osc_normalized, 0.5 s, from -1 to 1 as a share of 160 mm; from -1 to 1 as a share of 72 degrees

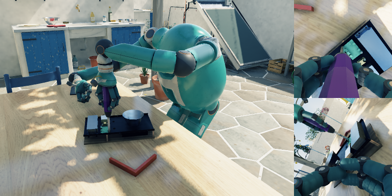R 567 -85 111, -1 99 -13, 52 -11 -84, 0, tips 0 -5 128, 12 5 129, -12 4 130. L 569 188 174, 2 2 -100, 44 -90 -1, 22, tips 0 19 145, 12 -21 146, -12 -19 146. Base. Camera 892 1031 590, -48 -78 -39, -86 52 1

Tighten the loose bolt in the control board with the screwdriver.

[0.029, 0.205, 0.006, 0.103, -0.094, -0.001, 1.00, 0.000, 0.000, 0.000, 0.000, 0.000, 0.000, 0.000, 0.000, 0.000, -0.002, 0.002, 0.000, 0.000, 0.000, 0.000, 0.89, 0.000, 0.000, 0.000, 0.000, 0.000, 0.000, 0.000, 0.000, 0.000, 0.000, 0.000, 0.000]
